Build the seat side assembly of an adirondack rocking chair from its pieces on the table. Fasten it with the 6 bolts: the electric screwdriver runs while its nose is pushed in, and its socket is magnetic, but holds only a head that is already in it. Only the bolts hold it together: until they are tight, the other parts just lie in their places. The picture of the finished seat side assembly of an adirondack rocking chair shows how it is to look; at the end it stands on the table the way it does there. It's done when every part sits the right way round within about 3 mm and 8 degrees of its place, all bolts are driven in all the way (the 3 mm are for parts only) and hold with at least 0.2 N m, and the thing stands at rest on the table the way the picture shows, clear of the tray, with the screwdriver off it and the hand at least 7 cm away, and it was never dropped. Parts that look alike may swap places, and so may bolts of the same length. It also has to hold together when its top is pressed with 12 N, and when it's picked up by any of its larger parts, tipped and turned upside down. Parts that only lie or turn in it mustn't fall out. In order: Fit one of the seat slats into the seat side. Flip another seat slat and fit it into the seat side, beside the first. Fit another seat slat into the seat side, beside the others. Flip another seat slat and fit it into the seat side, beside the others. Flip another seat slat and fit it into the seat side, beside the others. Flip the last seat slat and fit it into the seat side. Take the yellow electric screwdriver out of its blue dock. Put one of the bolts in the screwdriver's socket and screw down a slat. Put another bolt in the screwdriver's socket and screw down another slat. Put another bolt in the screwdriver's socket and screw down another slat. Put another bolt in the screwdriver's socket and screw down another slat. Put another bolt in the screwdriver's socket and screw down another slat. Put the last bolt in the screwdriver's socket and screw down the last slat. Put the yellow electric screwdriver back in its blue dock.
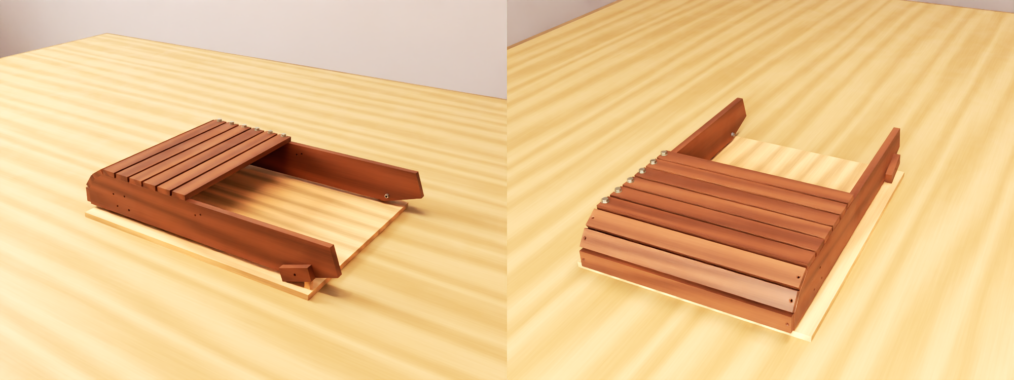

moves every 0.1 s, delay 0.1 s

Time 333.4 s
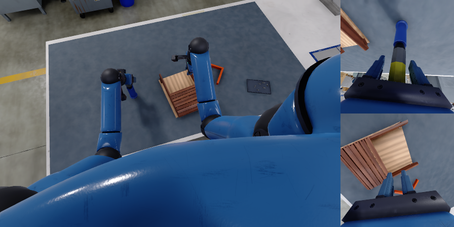C568 R526673381495597524481475595024e544642292 L444679371502585553400500504066e445642261

L500500500500500500460
L500500500500500500460
L500500500500500500460
L500499500500500500460
L500499499500500500490
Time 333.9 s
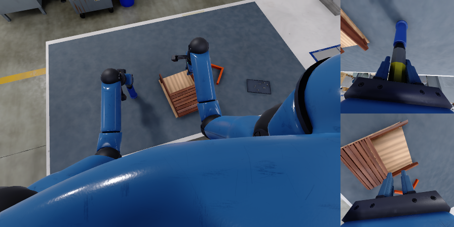C568 R526673381495597524481475595024e544642292 L444679371502585553400500504038e445642261

L500499499500500500490
L500499499500500500490
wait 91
L500497500
L500493499
L500486499
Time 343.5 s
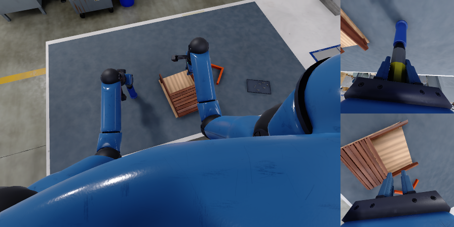C568 R526673381495597524481475595024e544642292 L444679371502585553400500504038e445642261

L500479499
L500472500
L500467500
L500462500
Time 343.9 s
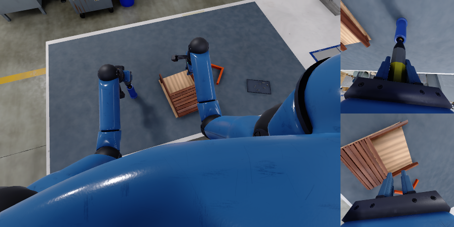C568 R526673381495597524481475595024e544642292 L444671371502585553400500504038e445642263

L501460499
L505463498501501498500
L510470495503502496500
L517480490504503493500
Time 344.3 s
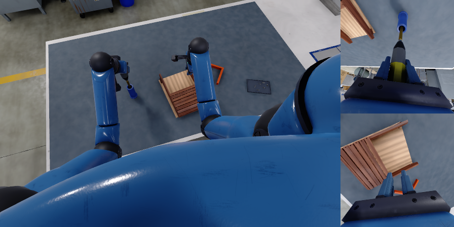C568 R526673381495597524481475595024e544642292 L445655370503585553400501504038e445640267

L525491485505504490500
L530500481506504488500
L533505480506504486500
L534508479506503485500
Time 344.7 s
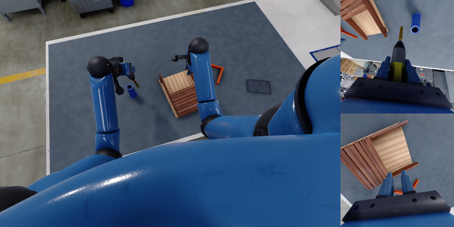C568 R526673381495597524481475595024e544642292 L455650364518579559402515510038e446642260

L534510479505503484500
L534512479504502484500
L533514479504500483500
L533516479503499483500
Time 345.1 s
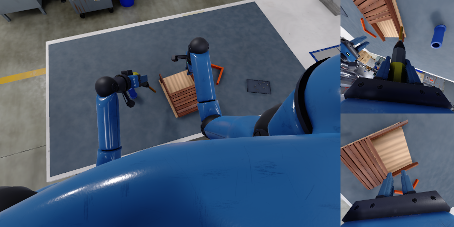C568 R526673381495597524481475595024e544642292 L468654357536569563407534515038e447646245

L532517479502499483500
L529516480502498484500
L524515483501498486500
L517511487501498490500
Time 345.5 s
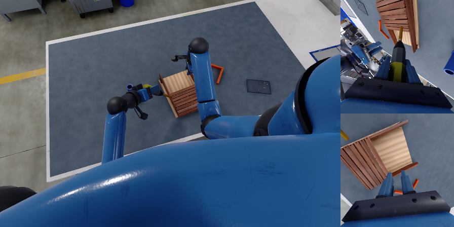C568 R526673381495597524481475595024e544642292 L484662347552553567420558515038e446647230

L511507492500499494500
L505503496500500497500
hold
L500500499500500499500
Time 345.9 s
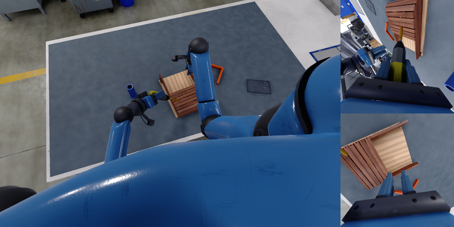C568 R526673381495597524481475595024e544642292 L489666343556547568426566514038e445647224

hold
hold
hold
hold
B500495500
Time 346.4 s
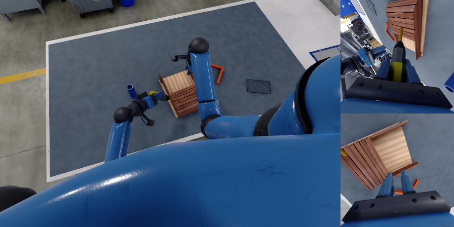C568 R526673381495597524481475595024e544642292 L489666343556547568427566514038e445647224

L500498500 B500486500
B500476500
B500467500
B499459500
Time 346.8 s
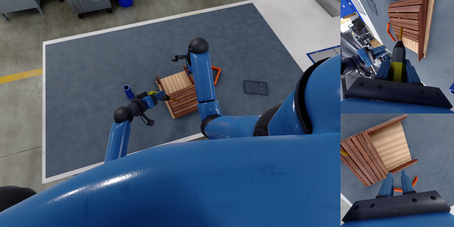C568 R521674382496597525481475595024e539643293 L484668344557547568427567515038e440648226

B499453500
B500449500
B500447500
B499448500
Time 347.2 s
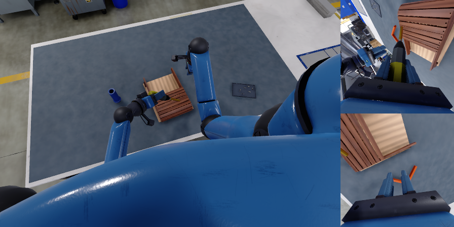C568 R530675382495597525481475595024e545644293 L493668344556547568427566514038e446649225

B499450500
L500499499 B500454500
B500460500
B500467499
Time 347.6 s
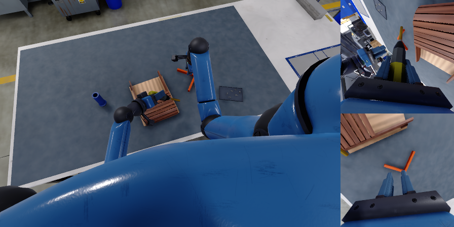C568 R527678384495597524481475595024e542647295 L490671346556547568426566514038e443652226

B500476499
B500487500
hold
hold
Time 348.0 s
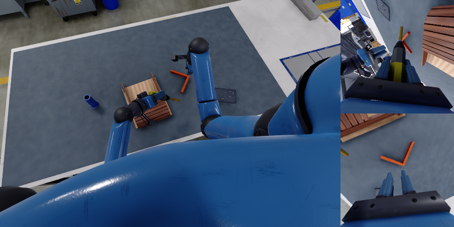C569 R527677380495597524481475595024e544645291 L490670342556547568426566514038e445650223

hold
hold
hold
hold
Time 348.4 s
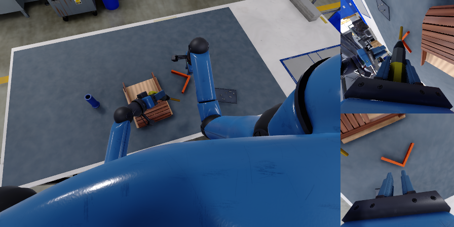C568 R527675384495597525481475595024e545644295 L490668346556547568427567514038e446649227

hold
hold
hold
hold
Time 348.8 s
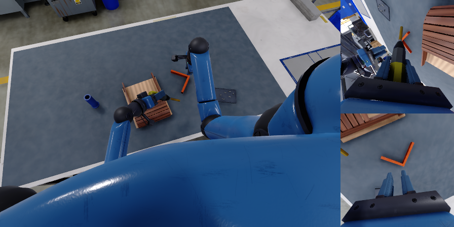C568 R526675384495597524481475595024e543644295 L489668345556547568427566514038e445649227

hold
hold
hold
hold
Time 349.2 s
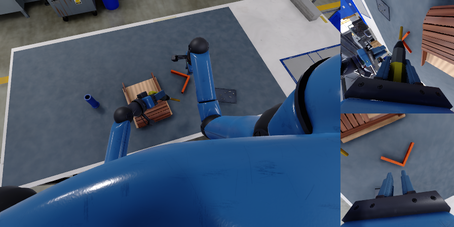C568 R526675384495597524481475595024e544644295 L489668345556547568427566514038e445649227

hold
hold
hold
hold
hold
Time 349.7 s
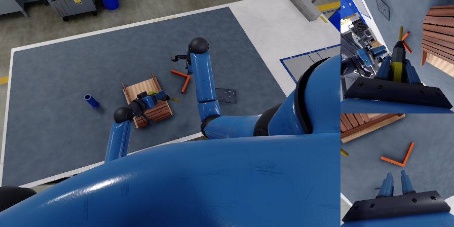C568 R526675384495597524481475595024e544644295 L489668345556547568427566514038e445649227

hold
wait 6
R503501499500501500487
R507503498499502500500 L500500499
R515507496498504500500 L500502499
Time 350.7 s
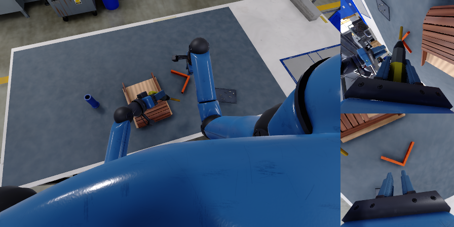C568 R527676384495597524482475595024e544644295 L489668345556547568427566514038e445649227

R525513493498506500500 L500504499
R534517491497508499500 L500505499
R539520489496509499500 L500505499
R541520489496510499500 L500504499
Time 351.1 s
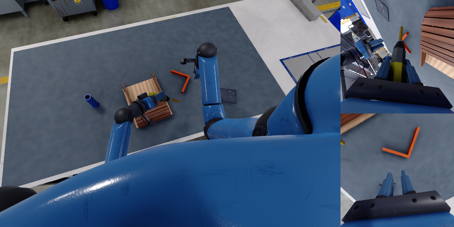C568 R539682380498598520492480598023e547645292 L489671345556547568427566514038e445649226

R541520489496510499500 L500502500
R541520489496510500500 L500500500
R541521489496511500500
R541520489496511500500
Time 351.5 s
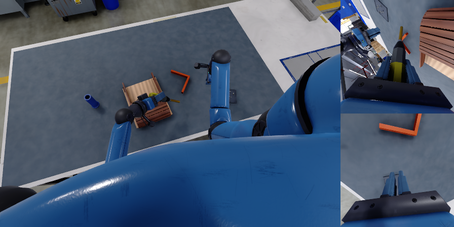C568 R558692376501599514507486599011e551646289 L489672345556547568427566514038e445649226

R540520489496510500500
R540521489496510500500
R541521489496510500500
R540521489497510500500
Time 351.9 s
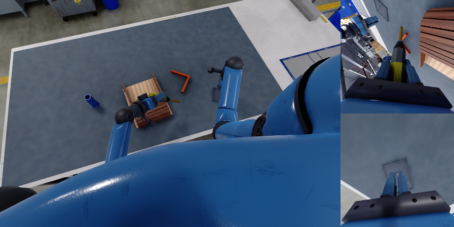C568 R576701371502600507523493597011e555646289 L489672345556547568427566514038e445649226

R540521489497510501500
R538519489496510501500
R534516491497509501500
R527513493498507500500
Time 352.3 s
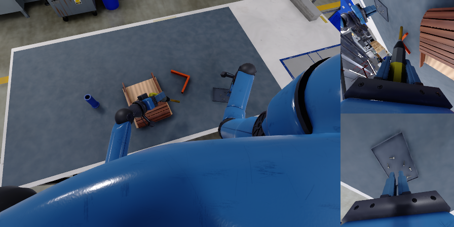C568 R593710366500600501538498593011e560644292 L489672345556547568427566514038e445649226

R518508496498504500500
R509504497499502500500 L500499499
R503501499
hold
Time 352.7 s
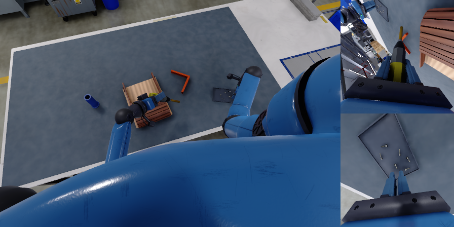C568 R600714364500600499543501590011e564643294 L489672345556547568427566514038e445649226

hold
R500499500
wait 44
R499501500
R498502501500501500500
R497504502
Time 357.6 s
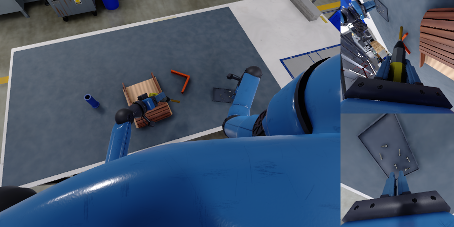C568 R600714365500600499543500590011e564643294 L489672345556547568427566514038e445649226

R496507502
R496508501500501500500
R498507501
R499505500
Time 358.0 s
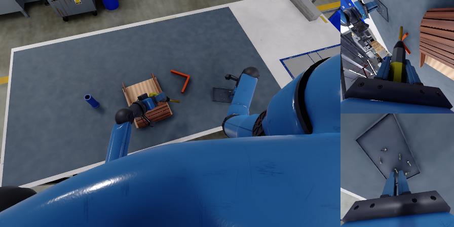C568 R598717365500600499544501590011e564643295 L489672345556547568427566514038e445649226

R500503499
R500502499
hold
hold
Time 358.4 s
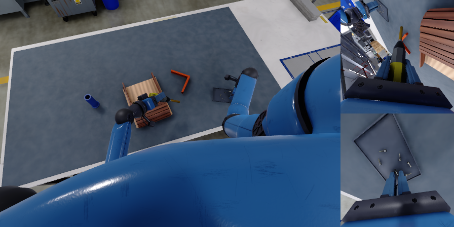C568 R598718366500600500545500589011e564643296 L489672345556547568427566514038e445649226

R500502499499500500489
hold
R500502499500500500500
hold
hold
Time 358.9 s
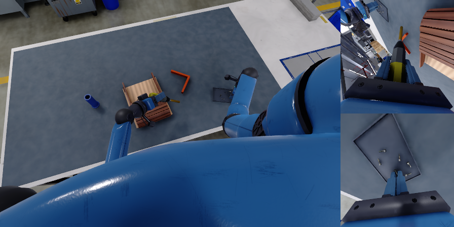C568 R598718366500600500545500589002e564643296 L489672345556547568427566514038e445649226

hold
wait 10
R499501499
R499499499
R496495498500499501500
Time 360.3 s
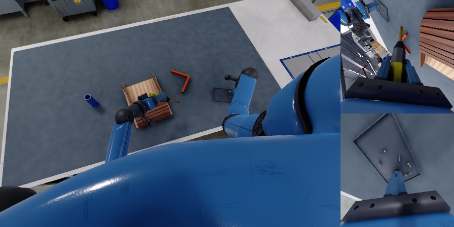C568 R598718366500600500545500589002e564643296 L489672345556547568427566514038e445649226

R491490498500497502500
R483488496500495504500
R473488495501493507500
R466490493501492508500
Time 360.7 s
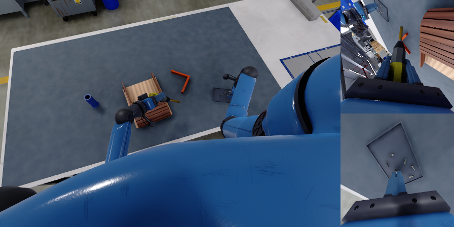C568 R594715365497600500541502591002e562644293 L489672345556547568427566514038e445649226

R463491493500490509500
R461492492500489510500
R460493492501490510500
R460494492501489510500
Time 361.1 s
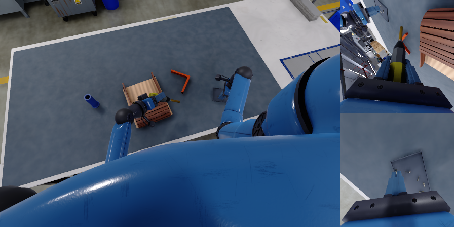C568 R575710361482598499524506597002e558646288 L489672345556547568427566514038e445649226

R460495492501489510500
R460496493501489510500
R461497492501489510500
R461497493501489510500
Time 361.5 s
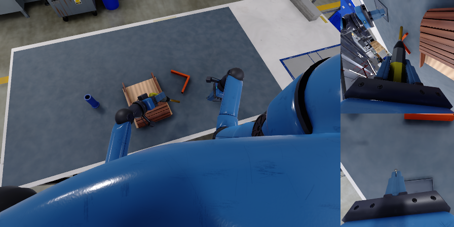C568 R557708358468595496507506600002e555647284 L489672345556547568427566514038e445649226

R461497493501489511500
R460498492500489511500
R460500491500489510500
R461500492501489510500
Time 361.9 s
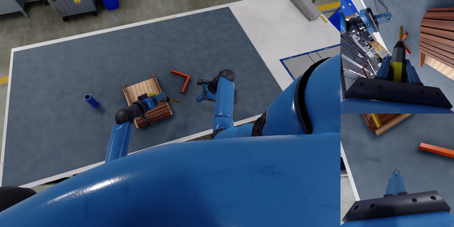C568 R540707355455589490489505599002e553648282 L489672345556547568427566514038e445649226

R463500493501490509500
R468498493501492508500
R476497494500494506500
R484497496500496504500
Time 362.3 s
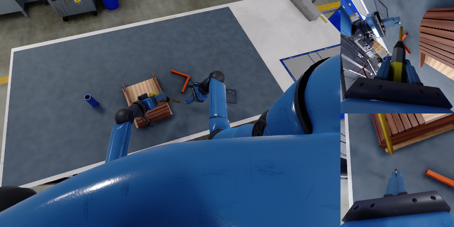C568 R524707351446583484474502597002e551648281 L489672345556547568427566514038e445649226

R491497498
R496498499
hold
hold
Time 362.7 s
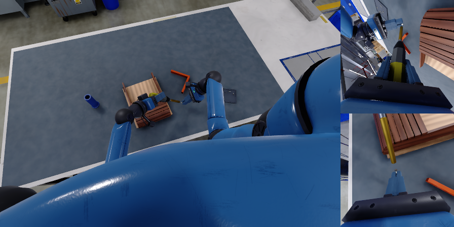C568 R521706351444581483472501596002e550648281 L489672345556547568427566514038e445649226

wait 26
L501500500
L503504501
L504506501
L505506501
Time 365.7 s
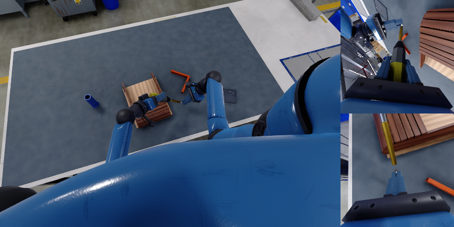C568 R521706351444581483472501596002e550648281 L490673346556547568427566514038e445649227

L505505501
R501498499 L504503501
L503502501
R500499500 L502501501
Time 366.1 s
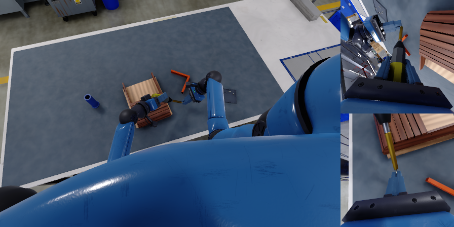C568 R521706350444581483472501596002e550648281 L492676346556547568427566514038e445649228

L501501501
L500500500
L500500498
L501500497
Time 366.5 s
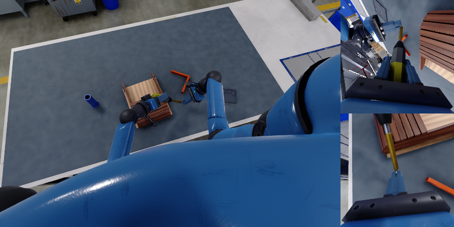C568 R521706351445582483472501596002e550648281 L492676347556547568427567514038e445649228

L502499497
L502498499500500500500
hold
L501499501
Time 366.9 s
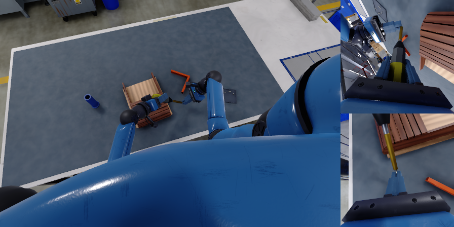C568 R521706351445582483472501596002e550648281 L492676346556547568426566514038e445649227

L500499501
hold
L499500501
L499500500
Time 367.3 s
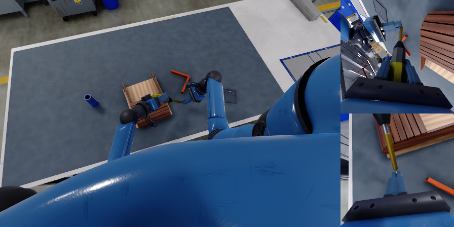C568 R521706351445581483472501596002e550648281 L492676346556547568427566514038e445649228

hold
L500499499
L501498499
hold
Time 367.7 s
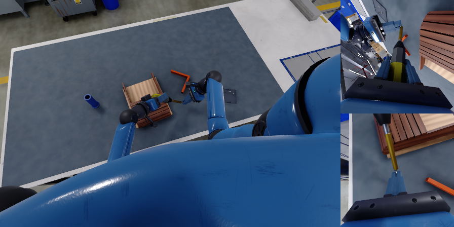C568 R521706351444581483472501596002e550648281 L492676346556547568427566514038e445649227

hold
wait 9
L499500500
hold
L499500499
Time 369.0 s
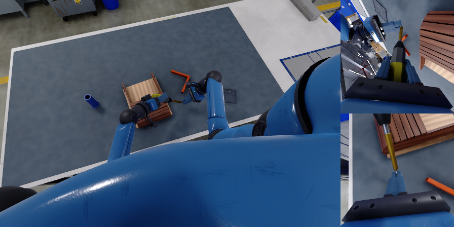C568 R521706351444581483472501596002e550648281 L492676346556547568427566514038e445649227

L501499498
L502498498
L502498499
L502498500
